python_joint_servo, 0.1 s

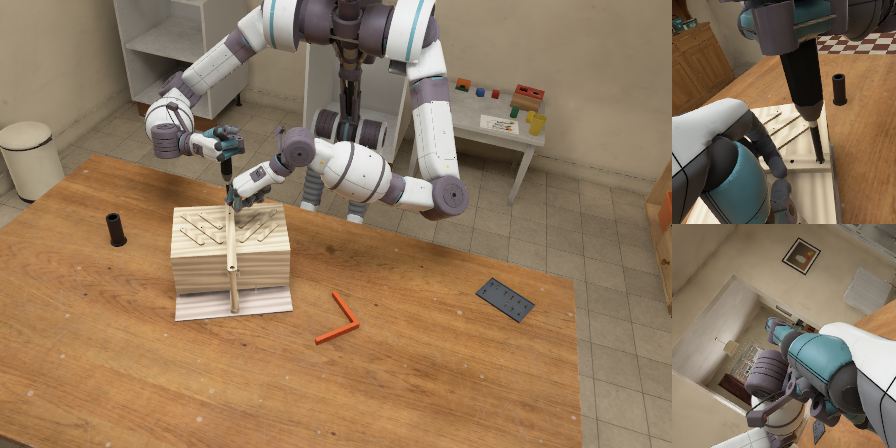R joints 24 48 -14 117 140 -58 12, 476 -128 381, -57 81 11, 82 57 8, 0, tips 85 117 98, 32 52 84, 7 45 71. L joints 59 26 -56 120 45 -75 37, 544 -121 201, -17 -20 -97, -77 64 0, 0, tips 24 -46 133, 27 -71 136, 9 -54 92. Torso joints 516. Base. Camera 1587 381 1150, -74 -17 -65, -29 95 8
right.servo_j([0.424, 0.837, -0.246, 2.035, 2.448, -1.004, 0.201])
right.gripper.move(0.000)
right.move_thumb(0.085, 0.117, 0.098)
right.move_index(0.032, 0.052, 0.084)
right.move_middle(0.007, 0.045, 0.071)
left.servo_j([1.033, 0.458, -0.984, 2.089, 0.784, -1.317, 0.639])
left.gripper.move(0.000)
left.move_thumb(0.024, -0.046, 0.133)
left.move_index(0.027, -0.071, 0.136)
left.move_middle(0.009, -0.054, 0.092)
torso.move(0.516)
base.move(0.000, 0.000, 0.000)

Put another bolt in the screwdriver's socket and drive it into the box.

right.servo_j([0.426, 0.839, -0.247, 2.035, 2.444, -1.004, 0.200])
right.move_thumb(0.084, 0.117, 0.099)
right.move_index(0.032, 0.054, 0.080)
right.move_middle(0.007, 0.049, 0.068)
left.move_middle(0.009, -0.054, 0.093)
